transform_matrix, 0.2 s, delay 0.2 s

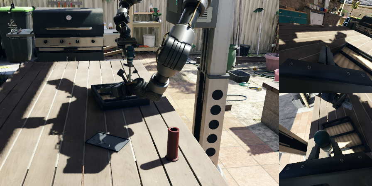R 349 -103 212, -15 76 -63, 98 20 0, 36. L 497 201 112, 80 -56 -21, -57 -82 0, 2. Base. Camera 453 1439 543, -10 -93 -34, -99 10 2
right matrix: -0.126 0.980 -0.153 0.349 0.622 0.198 0.758 -0.103 0.773 0.000 -0.635 0.212; gripper: 0.036
left matrix: 0.175 -0.572 0.802 0.497 -0.119 -0.821 -0.559 0.201 0.977 0.003 -0.212 0.112; gripper: 0.002
base: 0.000 0.000 0.000

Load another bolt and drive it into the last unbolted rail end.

right matrix: -0.096 0.989 -0.115 0.359 0.629 0.150 0.763 -0.082 0.772 0.001 -0.636 0.270; gripper: 0.000
left gripper: 0.005
